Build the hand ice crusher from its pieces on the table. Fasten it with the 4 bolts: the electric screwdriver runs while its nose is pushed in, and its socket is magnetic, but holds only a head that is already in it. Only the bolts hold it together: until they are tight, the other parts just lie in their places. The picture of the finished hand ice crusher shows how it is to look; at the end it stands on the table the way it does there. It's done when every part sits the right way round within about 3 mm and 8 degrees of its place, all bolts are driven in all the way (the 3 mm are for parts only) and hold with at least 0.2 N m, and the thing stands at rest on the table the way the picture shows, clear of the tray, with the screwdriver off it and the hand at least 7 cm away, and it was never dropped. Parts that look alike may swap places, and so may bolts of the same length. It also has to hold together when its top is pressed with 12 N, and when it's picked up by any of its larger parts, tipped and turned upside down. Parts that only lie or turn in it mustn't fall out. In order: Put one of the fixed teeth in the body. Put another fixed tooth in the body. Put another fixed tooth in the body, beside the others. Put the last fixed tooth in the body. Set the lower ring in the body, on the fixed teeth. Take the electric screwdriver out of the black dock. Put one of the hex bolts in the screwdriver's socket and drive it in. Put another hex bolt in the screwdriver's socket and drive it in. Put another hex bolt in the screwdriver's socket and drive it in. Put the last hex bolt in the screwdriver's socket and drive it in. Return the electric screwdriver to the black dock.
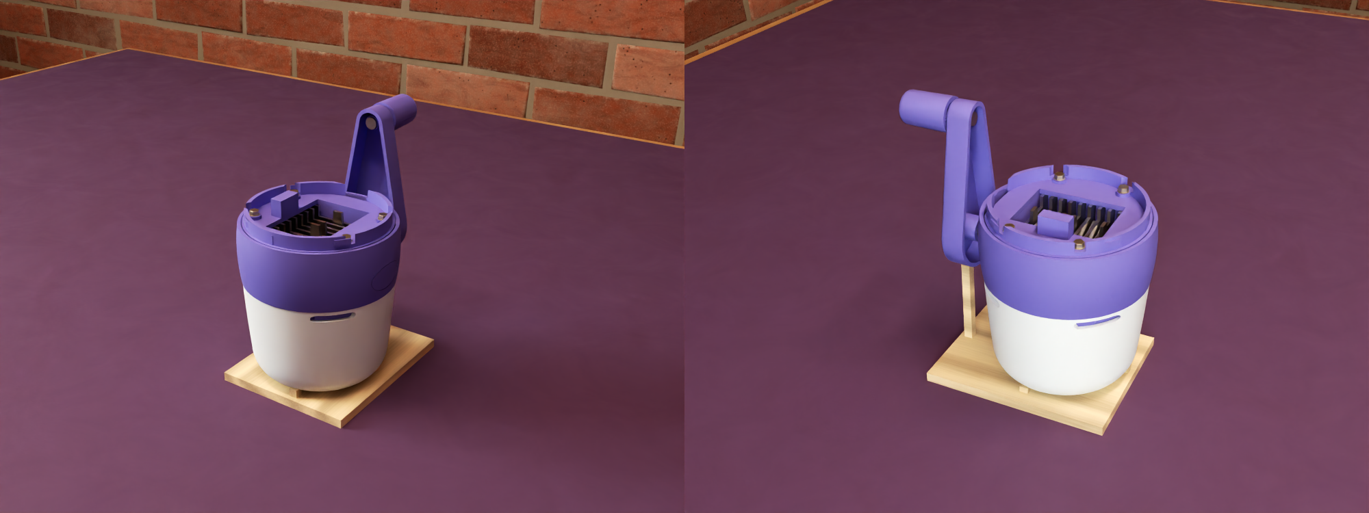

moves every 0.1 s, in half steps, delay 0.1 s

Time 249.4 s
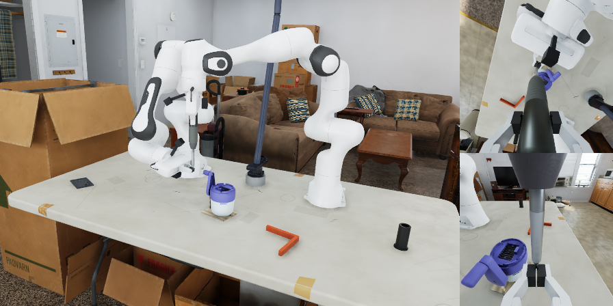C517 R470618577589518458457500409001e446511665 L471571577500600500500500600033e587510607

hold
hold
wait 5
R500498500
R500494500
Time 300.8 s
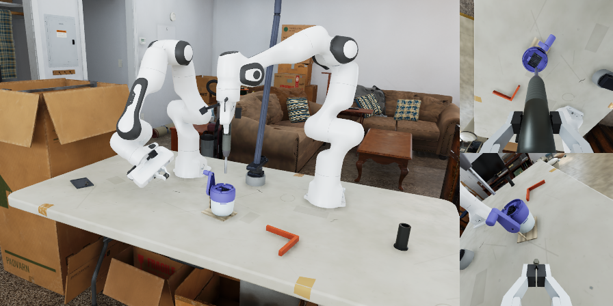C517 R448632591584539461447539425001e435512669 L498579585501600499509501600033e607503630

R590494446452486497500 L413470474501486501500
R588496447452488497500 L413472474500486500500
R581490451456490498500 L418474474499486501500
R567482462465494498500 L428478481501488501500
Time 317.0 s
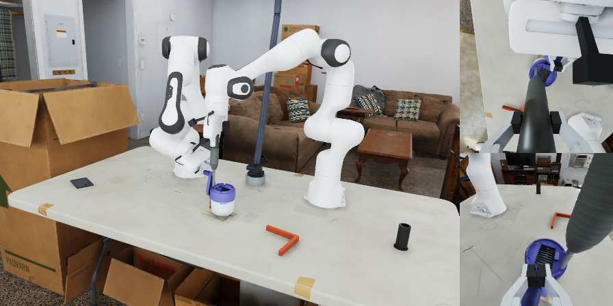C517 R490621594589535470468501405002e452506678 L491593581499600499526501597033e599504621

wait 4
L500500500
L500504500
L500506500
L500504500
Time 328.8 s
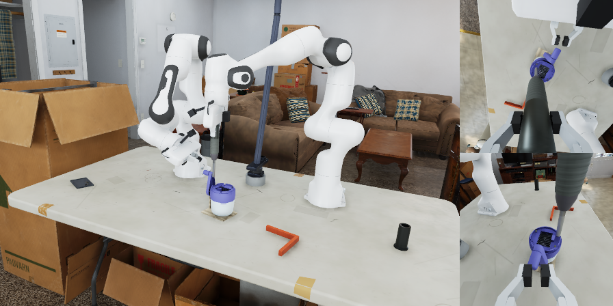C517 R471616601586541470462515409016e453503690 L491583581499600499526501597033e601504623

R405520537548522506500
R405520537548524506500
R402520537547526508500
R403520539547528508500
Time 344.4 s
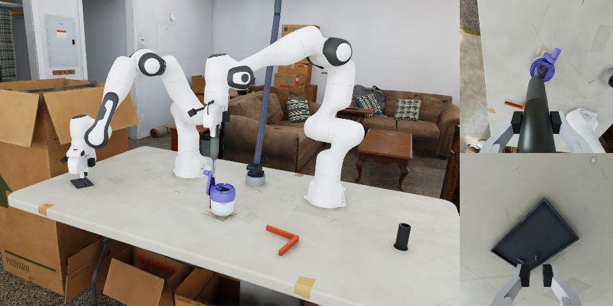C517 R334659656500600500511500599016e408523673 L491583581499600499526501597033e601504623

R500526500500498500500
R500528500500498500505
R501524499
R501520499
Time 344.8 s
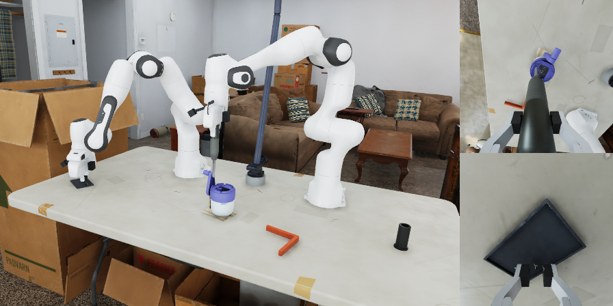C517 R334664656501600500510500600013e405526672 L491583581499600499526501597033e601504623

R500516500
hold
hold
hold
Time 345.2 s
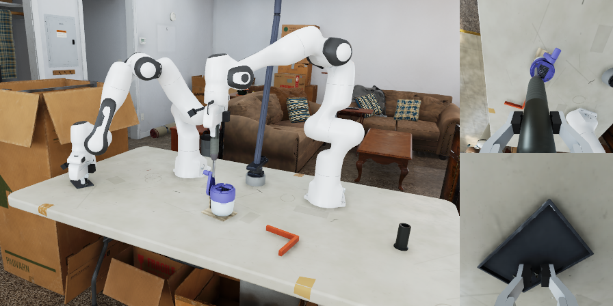C517 R334666656500600500510500600011e404527671 L491583581499600499526501597033e601504623

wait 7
R500500500500500500496
hold
hold
R500500500500500500497
hold
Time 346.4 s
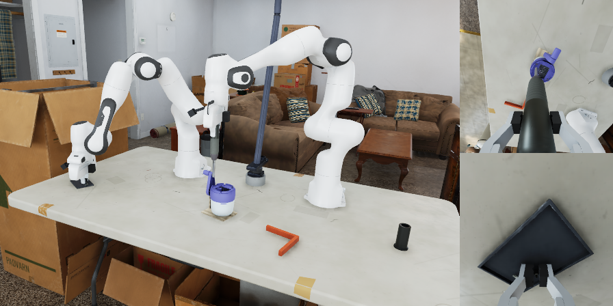C517 R334666656500600500510500600006e404527671 L491583581499600499526501597033e601504623

hold
R496500499
R489500497
R483500497
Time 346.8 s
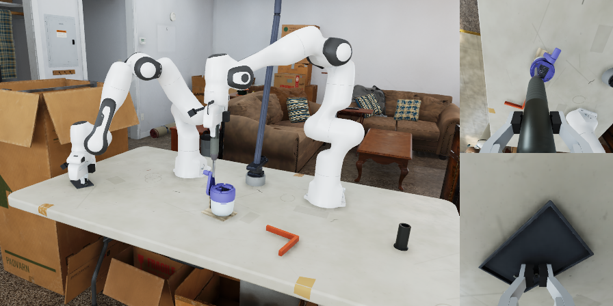C517 R332666656500600500510500600006e404527671 L491583581499600499526501597033e601504623

R482500496
R486500497
hold
R499500501500500500505
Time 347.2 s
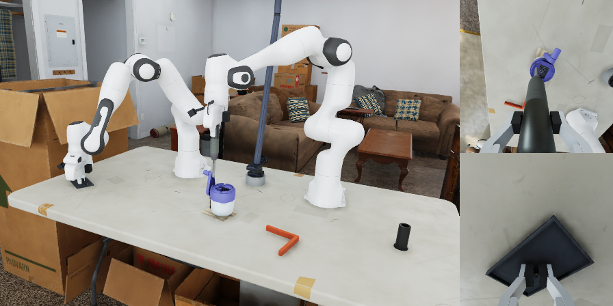C517 R330666655500600500510500600006e403529671 L491583581499600499526501597033e601504623

hold
hold
hold
hold
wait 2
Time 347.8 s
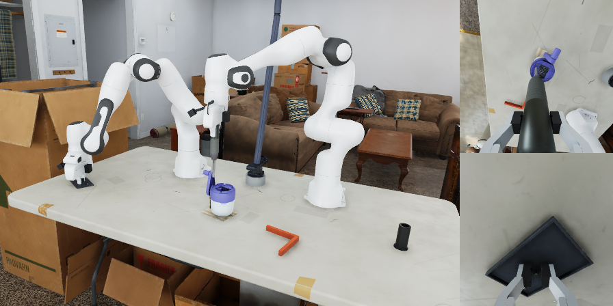C517 R330666656500600500510500600011e403528671 L491583581499600499526501597033e601504623

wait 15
R500500500500500500503
R501496499
R506488497
R514486497500498500495
R524494499500496500500
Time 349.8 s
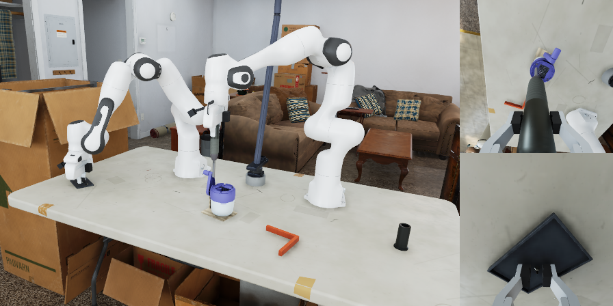C517 R331664655500600500509500600014e404527671 L491583581499600499526501597033e601504623

R523506500
R516512499
R506510500
hold
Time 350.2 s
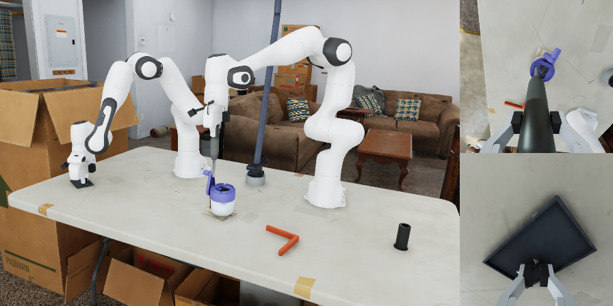C517 R335666655500600500508500600008e405527671 L491583581499600499526501597033e601504623

R500500500
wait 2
Re503500494
hold
R500504500
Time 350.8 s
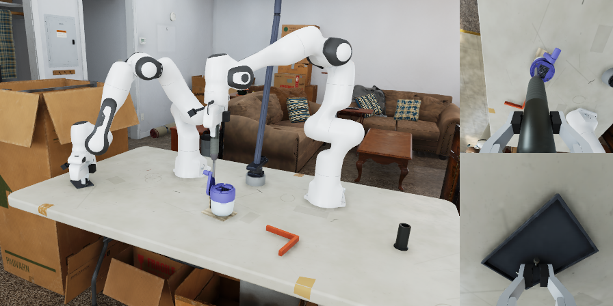C517 R335666655500600500508500600008e405527670 L491583581499600499526501597033e601504623

R499506501500500500492
hold
R500500500
hold
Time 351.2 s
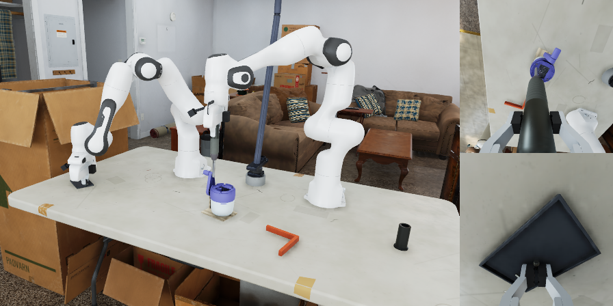C517 R335666655500600500508500600002e404527670 L491583581499600499526501597033e601504623

hold
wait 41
R500498500
R500484500499498499500
R500466500499494499500
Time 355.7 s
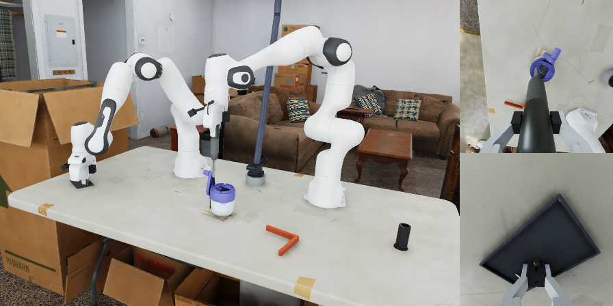C517 R335666655501600500508500600001e405526671 L491583581499600499526501597033e601504623

R500440500496484493500
R504422499493472487500
R510408496489462483500
R523410489485454479500
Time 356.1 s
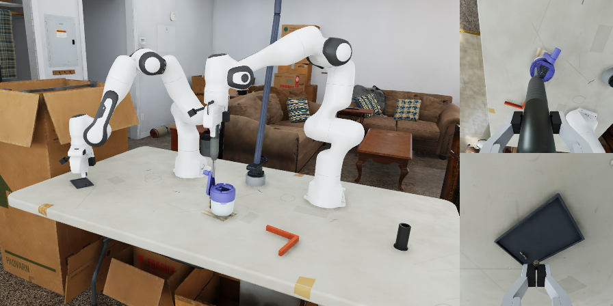C517 R335653655506600496493504600001e412518678 L491583581499600499526501597033e601504623

R544424476480448477500
R565446464479446479500
R584470454478450480500
R590484451476454481500
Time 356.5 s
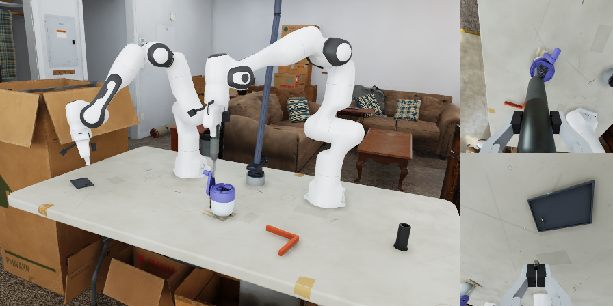C517 R348638648525596487455524586001e420512685 L491583581499600499526501597033e601504623

R591492450478456483500
R591494447476458484500
R594496447475460486500
R591496447470460487500
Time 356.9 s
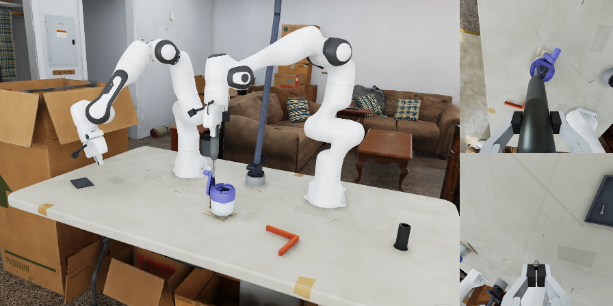C517 R365637638539590482437540566001e425510685 L491583581499600499526501597033e601504623

R590494449469460488500
R590494451469462488500
R588494450468464490500
R592496449466464488500
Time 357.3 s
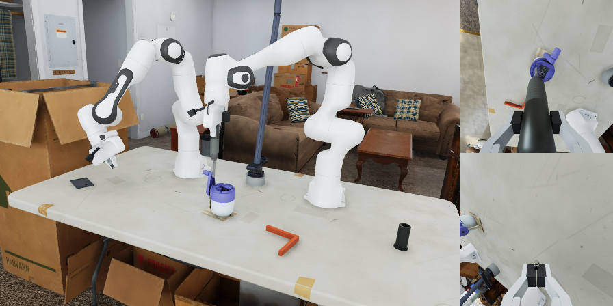C517 R385636626553581475425559531001e429508684 L491583581499600499526501597033e601504623

R592494449465466490500
R592494449463466491500
R590494449462468493500
R590496449462470493500
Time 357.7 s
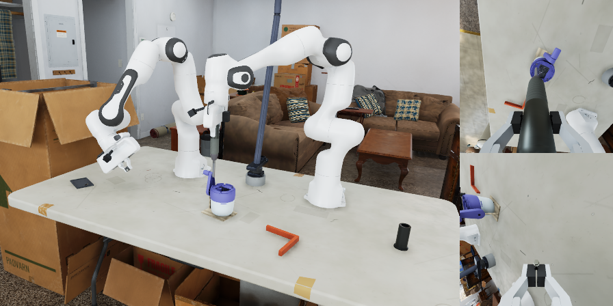C517 R402635617563572471425566499001e431508682 L491583581499600499526501597033e601504623

R590496449460472491500
R591494447459472493500
R590494449458474494500
R591494450455476494500
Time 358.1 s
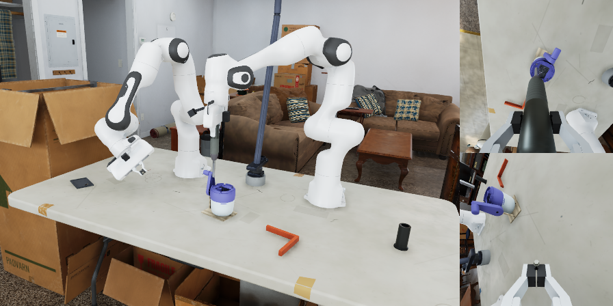C517 R421634606573559466432564465001e432509678 L491583581499600499526501597033e601504623

R591496453455476494500
R590494451456478495500
R591494450455480494500
R591494450453482495500 L497498500
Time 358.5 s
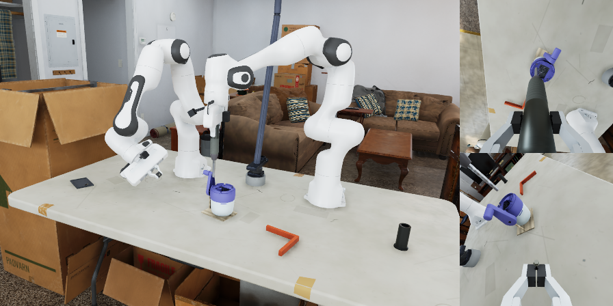C517 R440633595581545463442549435001e431511673 L491583581499600499526501597033e601504623

R592496451452484497500 L486490497500494500500
R590494451452486497500 L472480494500486500500
R587496451453488495500 L451468490501476499500
R582494453455490497500 L435460485501470499500
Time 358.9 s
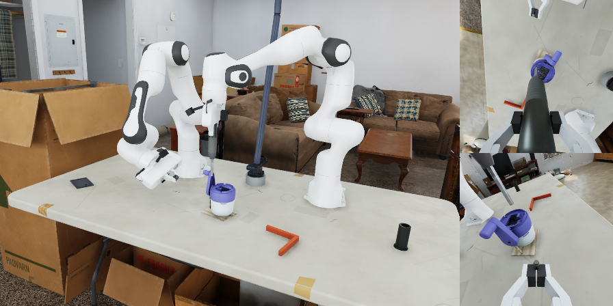C517 R458631585587530460453523415001e430515666 L487580581499600499519501598033e597505618

R571484461462492498500 L432460485500470500500
R551472469470496498500 L439462487501474501500
R528470483484498498500 L453470492501480501500
R511472494 L468480493500486500500
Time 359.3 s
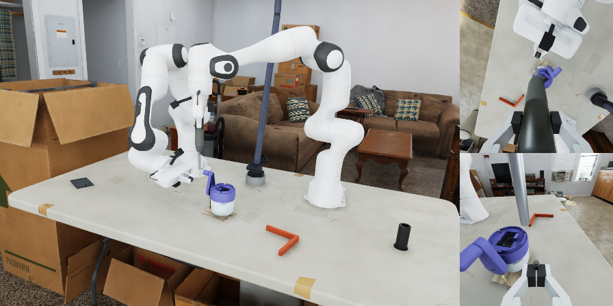C517 R471627577589519458457502410001e431516663 L474573578500600500498500600033e588509609

R501482499499500499500 L484490498500494500500
R500494500 L496496499500498500500
hold
hold
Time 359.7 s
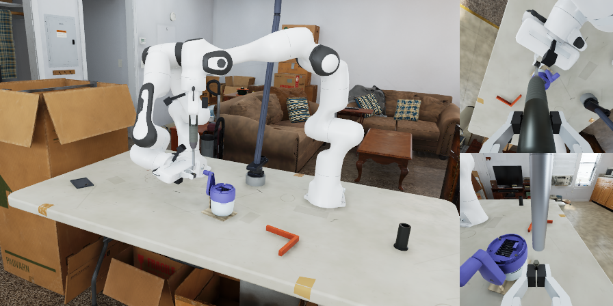C517 R472624577589518458457501410001e432515664 L471571577500600500493500600033e586510608

hold
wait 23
R500498500 L500498500500496500500
R497488500 L500498500500484500500
R494480500 L499498501500474500500
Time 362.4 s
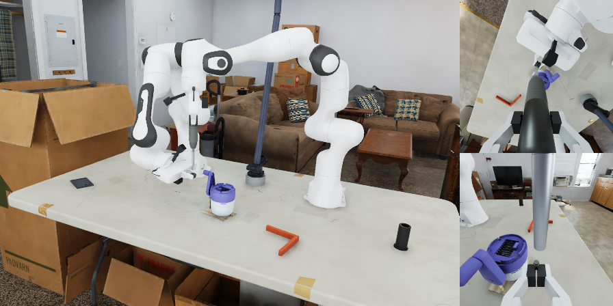C517 R472623577589518458457501410001e432515665 L471571577500600500485501599033e586510608

R493476499 L500498500500470500500
R496476499 L500498500500470500500
R497480497 L500498500500470500500
R499484499 L500498500500472500500
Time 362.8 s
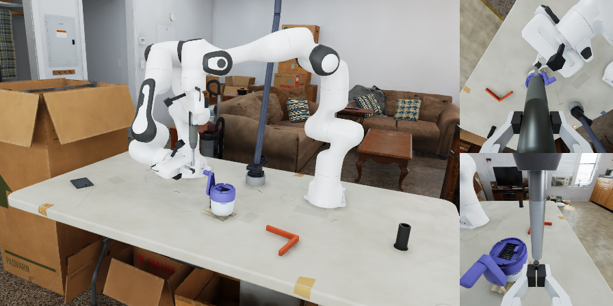C517 R471619577589518458457501410001e435512668 L471571577500600500466501594033e586510608

L500498500500472500500
R500496500 L500498500500474500500
L500498500500484500500
hold
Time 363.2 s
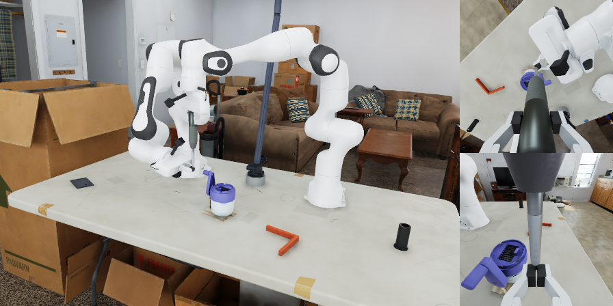C517 R471618577589518458457501410001e436512668 L471571577501600500450501586033e586510608

hold
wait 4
L499498499501500499500
L499498496
L500498497
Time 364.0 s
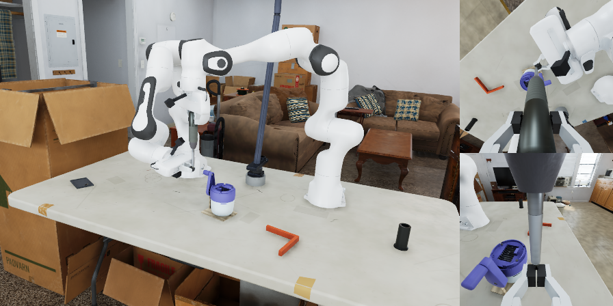C517 R471618577589518458457501410001e436512668 L471571577501600500450500587033e586510608

hold
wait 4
R500498500
R500496500
R500492500
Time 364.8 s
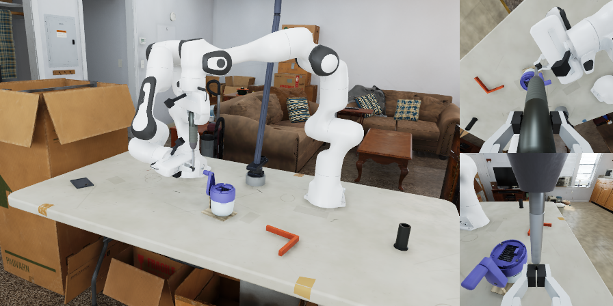C517 R471617577589518458457501410001e436512669 L471571577501600500450500587033e586510608

R500492500
R500494500
hold
R500498500 L500500500500504500500
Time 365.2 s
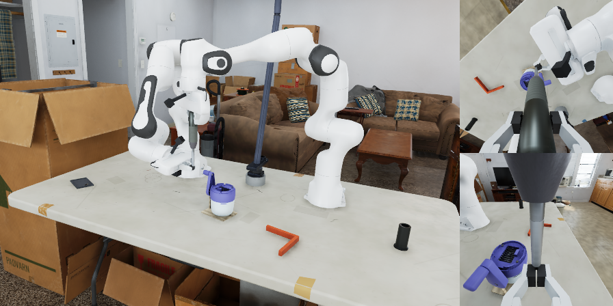C517 R471616577589518458457501410001e437511669 L471571577501600500450500587033e586510608

L500500500500512500500
L500500500500518500500
L500500500500522500500
L499500501500518500500
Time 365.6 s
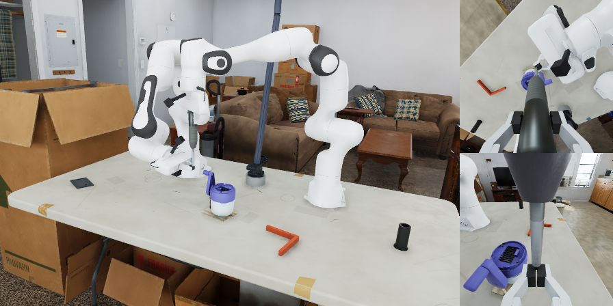C517 R471616577589518458457501410001e437511669 L471571577501600500459500591033e586510608

hold
hold
L500500500500500500500
hold
Re511498497
